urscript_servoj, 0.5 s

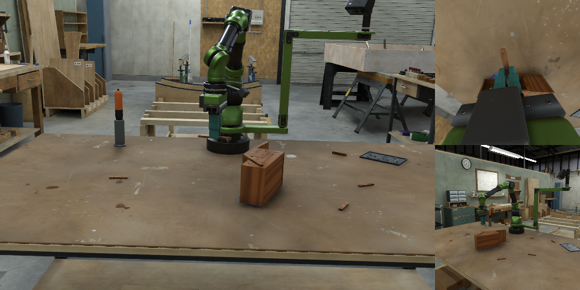R joints -16 21 -28 98 -10 74 66, 412 -48 162, -1 0 -100, -97 22 1, 10. Camera 1688 -30 473, -97 -1 -26, -1 100 3
servoj([-0.2711, 0.3711, -0.4835, 1.7179, -0.1713, 1.3000, 1.1590])
rq_move(228)

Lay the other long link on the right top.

servoj([-0.3916, 0.4572, -0.3346, 1.5829, -0.2160, 1.3451, 1.0136])
rq_move(255)
